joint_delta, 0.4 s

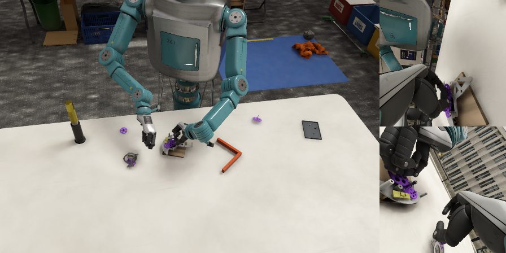R joints 61 12 -73 77 7 -42 33, 633 29 810, 47 -1 -88, 66 67 35, 10, tips 17 29 107, 18 65 108, 6 43 74. L joints 60 18 -40 50 90 -96 -145, 540 116 792, 24 -52 -82, 88 47 -4, 0, tips 18 -38 106, 20 -52 108, 6 -44 67. Torso joints 260. Base. Camera 1429 444 1876, -66 -19 -72, -32 95 4

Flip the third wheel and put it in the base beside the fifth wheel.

R500500500500501500500500t500500500i500500500m500500500 L500500500500500500500500t499498499i500503498m500500500 B500500500
